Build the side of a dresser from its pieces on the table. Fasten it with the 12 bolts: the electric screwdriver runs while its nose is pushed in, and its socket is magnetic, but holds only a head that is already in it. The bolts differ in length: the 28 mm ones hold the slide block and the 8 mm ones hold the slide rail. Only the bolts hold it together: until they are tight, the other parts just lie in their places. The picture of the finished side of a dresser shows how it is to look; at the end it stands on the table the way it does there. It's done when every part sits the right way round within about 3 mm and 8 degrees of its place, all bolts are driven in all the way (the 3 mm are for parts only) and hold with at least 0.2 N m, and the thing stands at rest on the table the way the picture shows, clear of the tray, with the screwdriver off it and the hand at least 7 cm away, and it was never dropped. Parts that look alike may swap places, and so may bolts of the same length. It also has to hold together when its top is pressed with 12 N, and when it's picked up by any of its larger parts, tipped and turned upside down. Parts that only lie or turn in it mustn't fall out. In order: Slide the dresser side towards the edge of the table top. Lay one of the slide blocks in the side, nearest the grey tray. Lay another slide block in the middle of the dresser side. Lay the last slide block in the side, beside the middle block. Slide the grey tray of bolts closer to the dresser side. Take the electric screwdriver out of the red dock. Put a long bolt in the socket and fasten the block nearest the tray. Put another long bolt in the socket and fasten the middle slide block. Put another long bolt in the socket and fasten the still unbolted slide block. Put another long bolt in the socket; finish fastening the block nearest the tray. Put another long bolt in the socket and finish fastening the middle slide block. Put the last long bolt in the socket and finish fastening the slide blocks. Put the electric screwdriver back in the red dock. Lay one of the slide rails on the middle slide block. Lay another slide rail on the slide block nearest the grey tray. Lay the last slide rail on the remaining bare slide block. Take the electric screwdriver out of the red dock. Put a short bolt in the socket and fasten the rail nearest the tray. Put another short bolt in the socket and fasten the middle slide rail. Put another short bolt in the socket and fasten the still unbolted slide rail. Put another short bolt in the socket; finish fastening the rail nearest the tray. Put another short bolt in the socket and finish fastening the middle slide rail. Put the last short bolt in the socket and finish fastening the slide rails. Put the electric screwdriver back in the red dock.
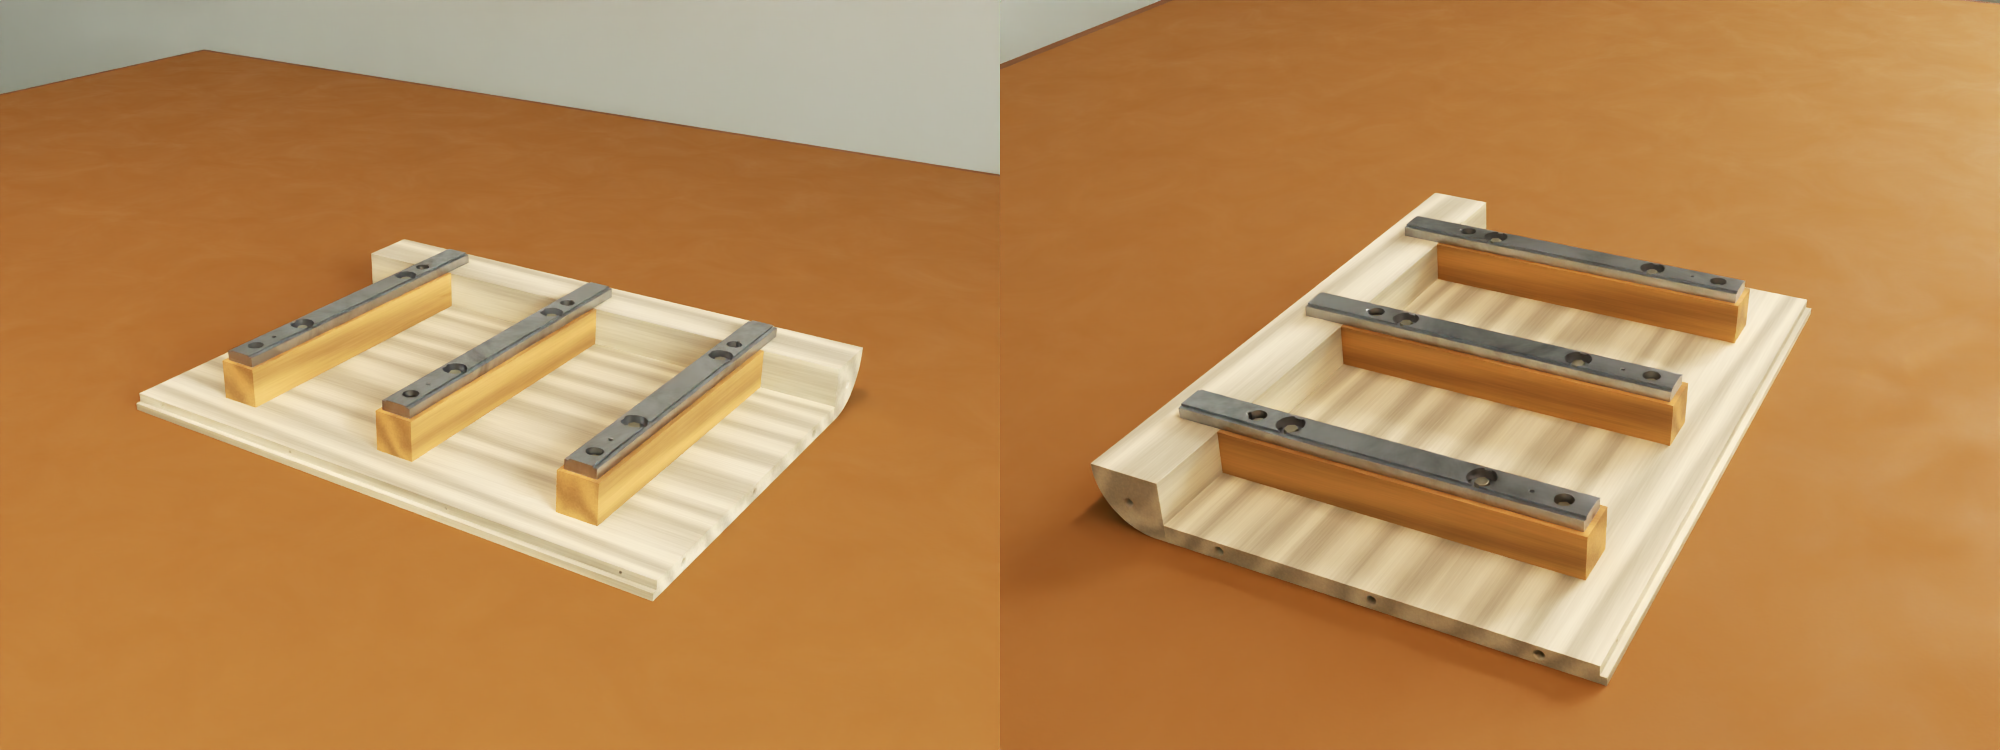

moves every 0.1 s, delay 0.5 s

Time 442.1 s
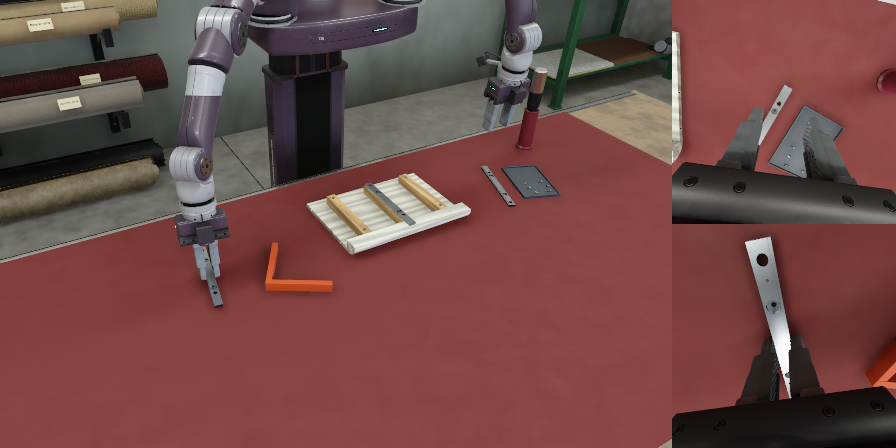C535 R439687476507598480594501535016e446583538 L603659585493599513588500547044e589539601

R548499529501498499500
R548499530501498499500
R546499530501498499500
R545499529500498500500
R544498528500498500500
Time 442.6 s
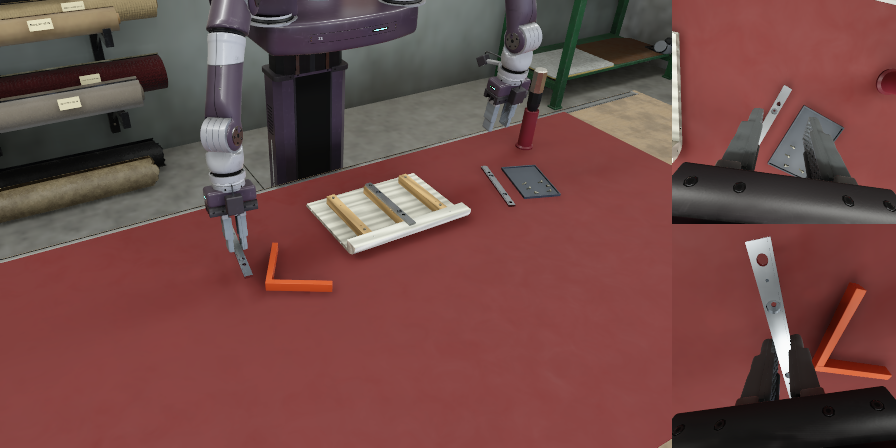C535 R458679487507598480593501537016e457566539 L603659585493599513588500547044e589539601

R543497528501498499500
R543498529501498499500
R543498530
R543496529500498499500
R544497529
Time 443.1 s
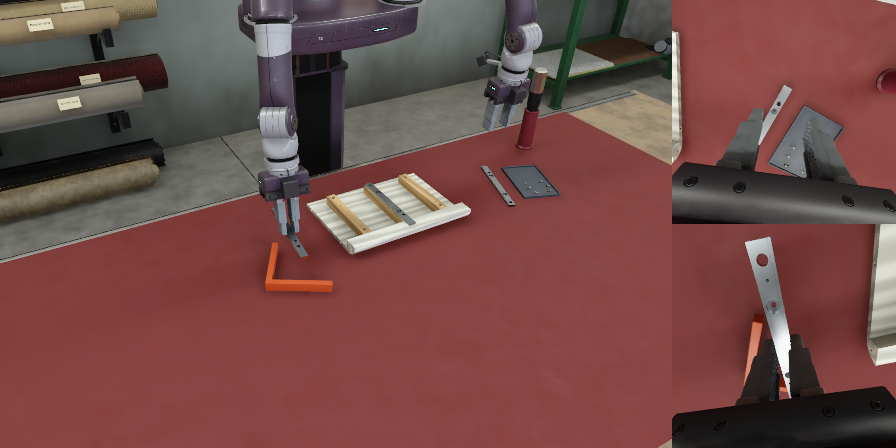C535 R483679502507598480592501540016e474559543 L603659585493599513588500547044e589539601

R544498529500498500500
R544499528
R545498528501498499500
R544498528501498499500
R543497528500498499500
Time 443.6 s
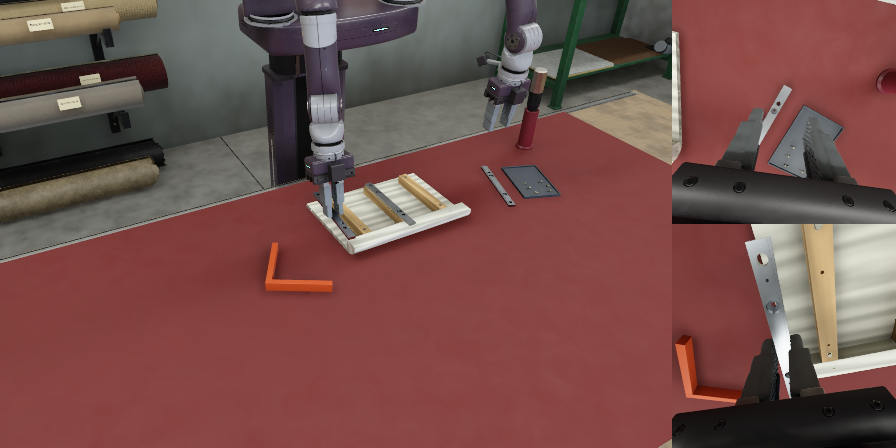C535 R507678517508598481591501543016e492556549 L603659585493599513588500547044e589539601

R542497526500498499500
R539497524
R537498522501498499500
R536498521
R534498520500498500500
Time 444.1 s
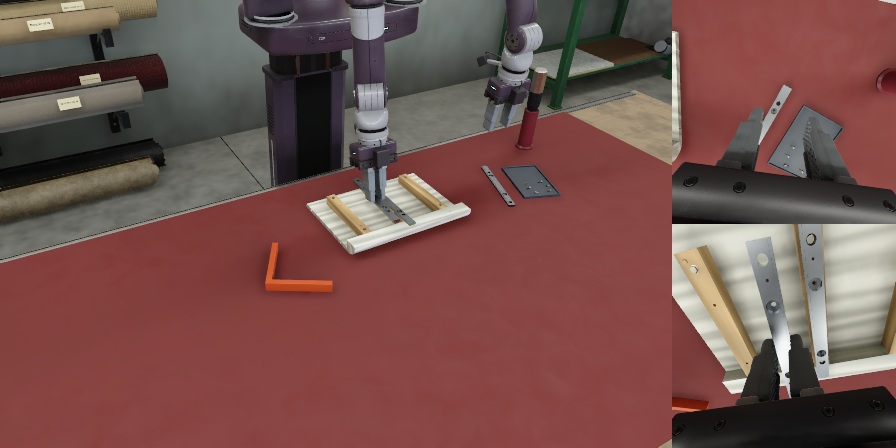C535 R530677532508598481589501545016e513554557 L604659585493599513588500547044e589539601

R529498517 Le500501499
R523498513501499500500e509505514
R514498508
R504498504
hold
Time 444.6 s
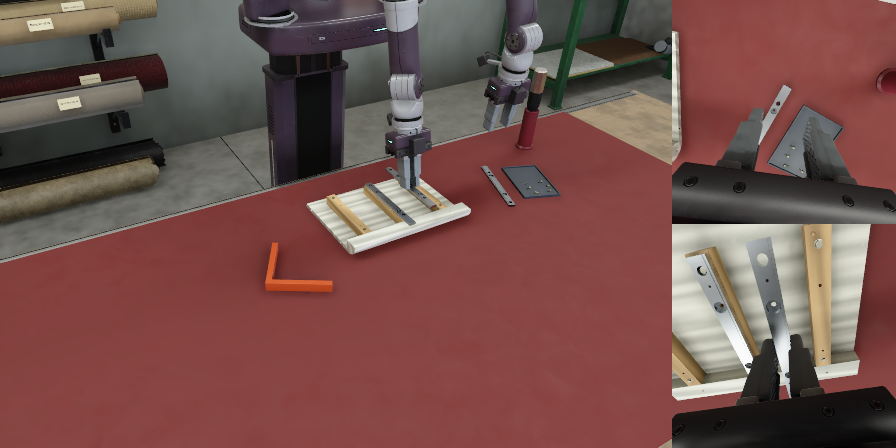C535 R550677544510598481588501548016e527554568 L604659585493599513588500547044e589539601

hold
hold
hold
hold
hold
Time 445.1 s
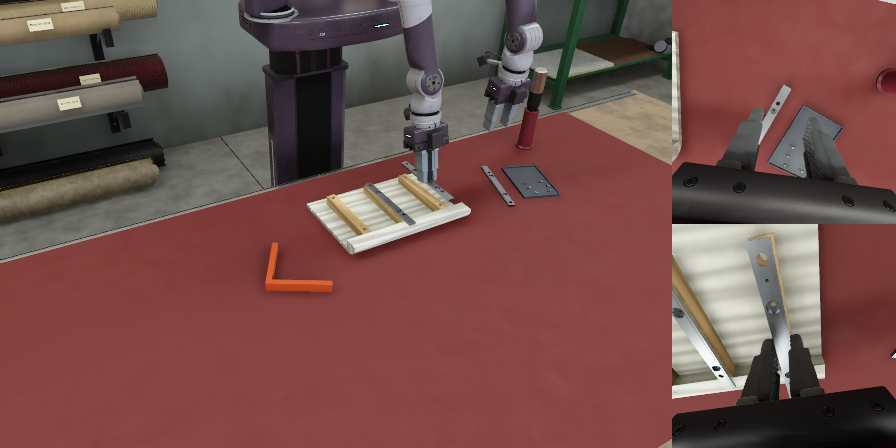C535 R557676547510598482587500549016e530555572 L604659585493599513588500547044e589539602

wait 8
R498504500499500500500
R498512498498500499500
R499515498
R499512499
R499507500
R498502501
hold
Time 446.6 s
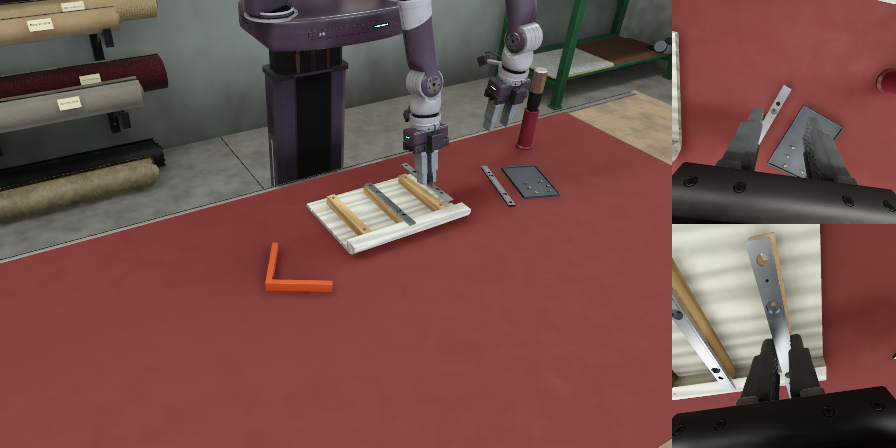C535 R557679547510598481587501549016e530558571 L604659585493599513588500547044e589539602

hold
hold
hold
R499501501
R499502501
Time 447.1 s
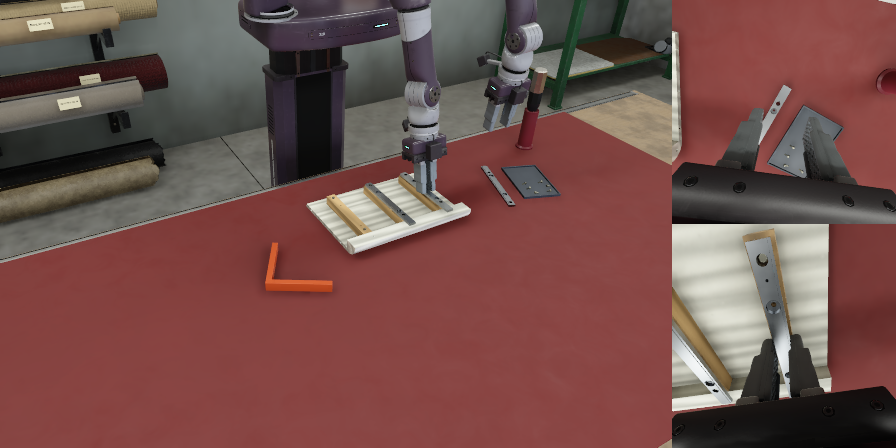C535 R557683546510597480587501549016e531561571 L604659585493599513588500547044e589539602

R499501500
R499501500
hold
R499500500499500500500
hold
R499501500
hold
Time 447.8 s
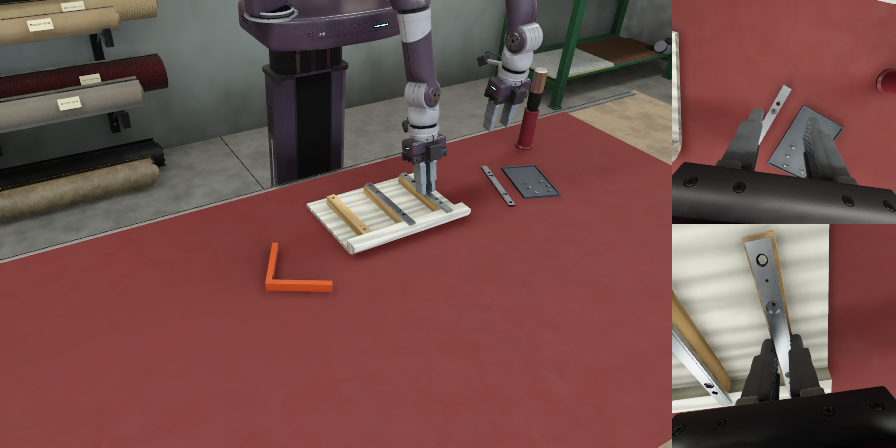C535 R557684547510598481587500549016e531562571 L604659585493599513588500547044e589539602

hold
hold
hold
hold
hold
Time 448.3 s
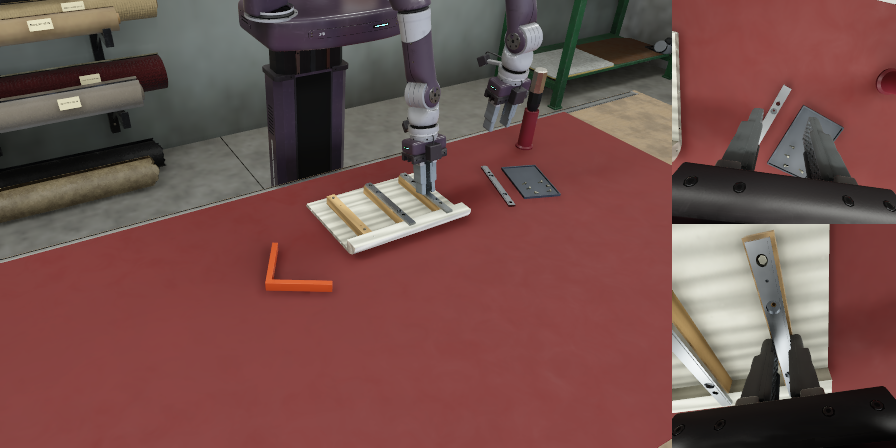C535 R557684547510597480587501548016e531562571 L604659585493599513588500547044e589539602

hold
R499500500
R499500500499500500520
hold
R499499500
hold
R499497500
R499488501
R498476501500500499516
R497468501
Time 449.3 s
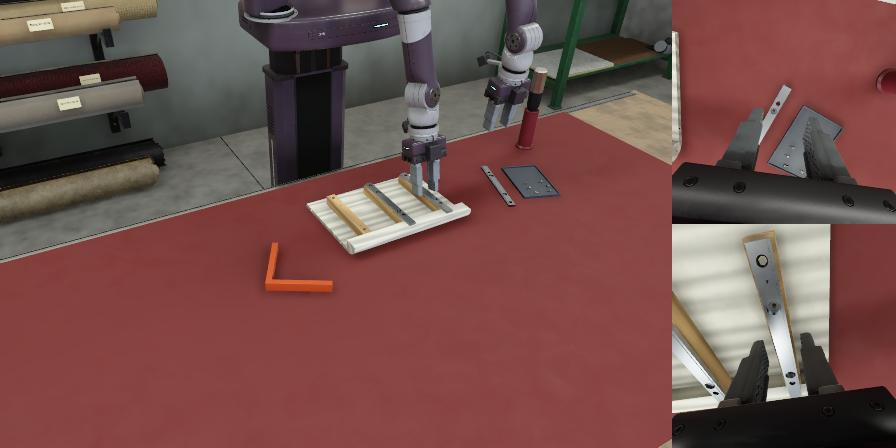C535 R557684546510597480588501548036e531562571 L604659585493599513588500547044e589539602

R496465501
R496470501
R497479502
R497489502
hold
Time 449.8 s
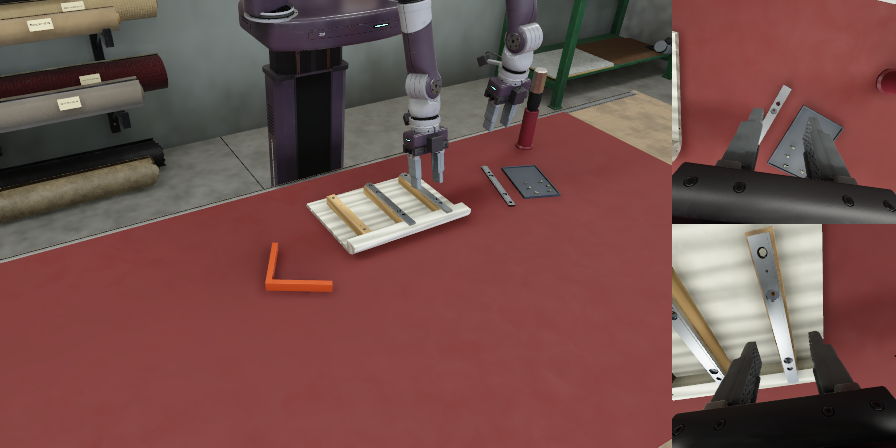C535 R557675546511597479587500549052e529554572 L604659585493599513588500547044e589539602

R498499501
hold
hold
hold
hold
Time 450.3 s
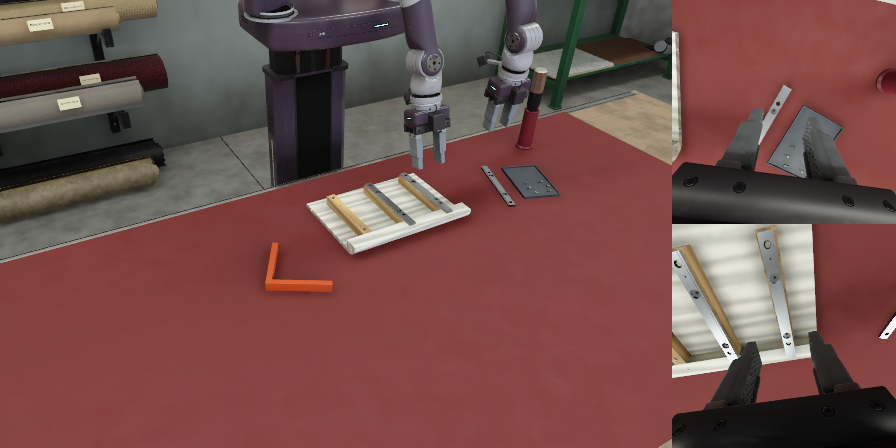C535 R557665546511597479587501548052e527545573 L604659585493599513588500547044e589539602

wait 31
R498499499
R498498495500500499500
R499496489500500497500
R498494485500499495500
R496493482500499494500
R494492480500499493500
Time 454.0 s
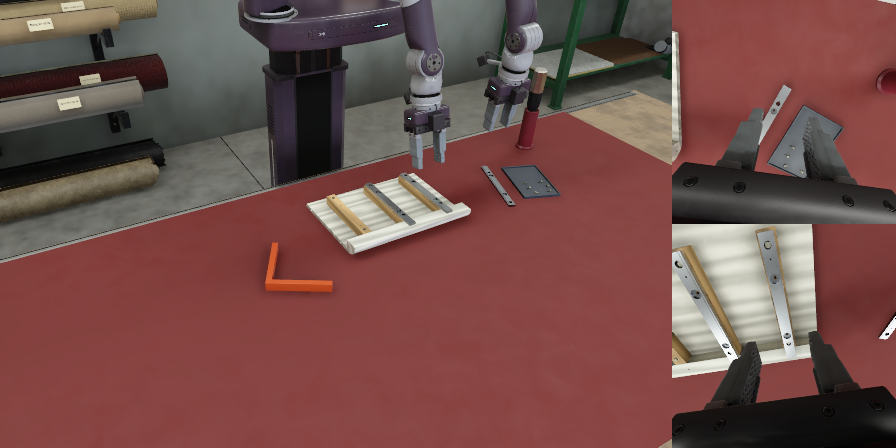C535 R557665546511597480587501548052e527545573 L604659585493599513588500547044e589539602

R491491480501498493500
R487491481503498494500
R482491483505498495500
R475492486507498497500e476495481
R468493488508498500500
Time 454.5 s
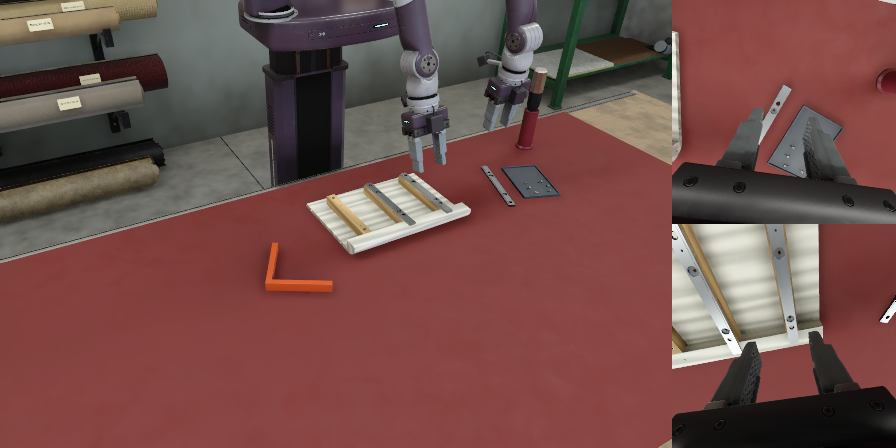C535 R556662538519596480587493550052e522543567 L604659585493599513588500547044e589539602

R459496493509498504500
R453494495509499506500
R448496497509499508500
R445496497508500510500
R443496498507501511500e475498492
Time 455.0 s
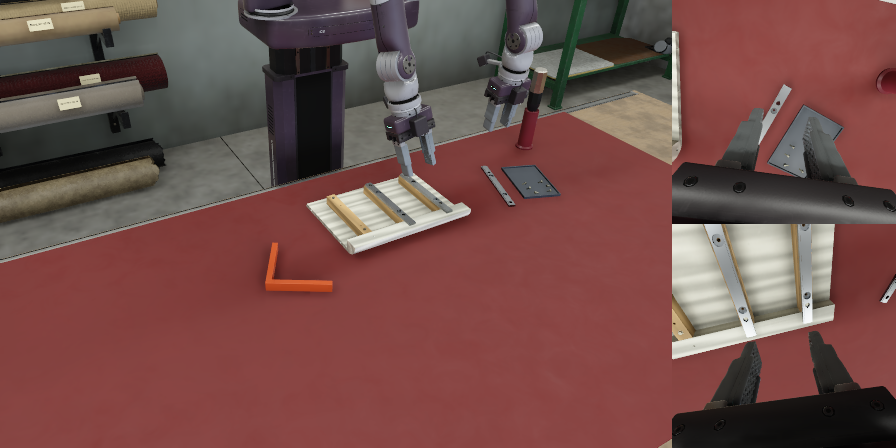C535 R545658529527596491584481552052e510540557 L604660585493599513588500547044e589540602

R445496498506501512500
R449495498505501513500
R455494498503501512500
R463496498502501510500
R473496499501500508500
